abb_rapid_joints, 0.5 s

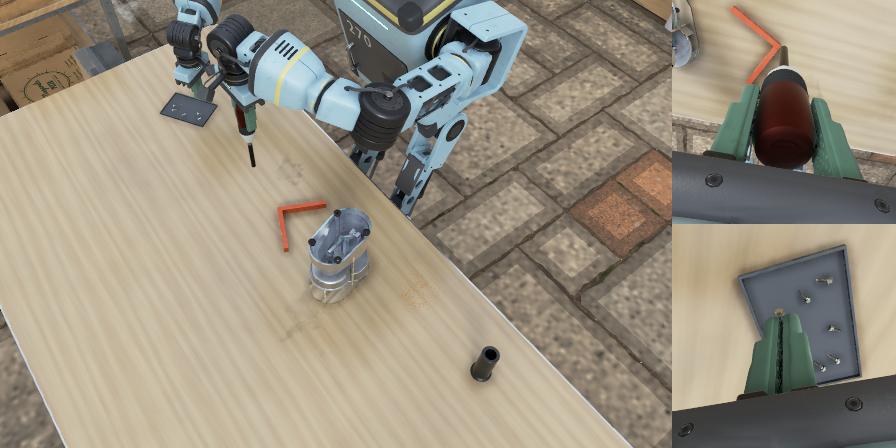R joints 72 68 -80 101 -106 70 -85, 420 -403 67, 1 3 -100, 87 48 2, 2. L joints 118 17 -83 83 100 -102 68, 494 53 391, 0 0 -100, 0 -100 0, 37. Torso joints 480. Base. Camera 878 887 1327, -33 -44 -83, -80 60 0
T_ROB_R: MoveAbsJ [72.1,67.7,-79.6,100.7,-105.8,70.5,-84.7], vmax, fine, tool0;
T_ROB_R: g_MoveTo 1.6;
T_ROB_L: MoveAbsJ [118.0,16.7,-83.0,82.7,100.1,-101.9,67.6], vmax, fine, tool0;
T_ROB_L: g_MoveTo 36.8;
Set_torso [480.2];
Set_base [0.0,0.0,0.0];

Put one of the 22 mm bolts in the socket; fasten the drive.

T_ROB_R: MoveAbsJ [71.9,63.0,-74.7,102.2,-89.5,65.2,-78.6], vmax, fine, tool0;
T_ROB_R: g_MoveTo 0.0;
T_ROB_L: MoveAbsJ [117.8,16.7,-83.1,82.8,100.0,-101.8,67.6], vmax, fine, tool0;
T_ROB_L: g_MoveTo 26.9;
Set_torso [481.3];
Set_base [0.0,0.1,0.0];
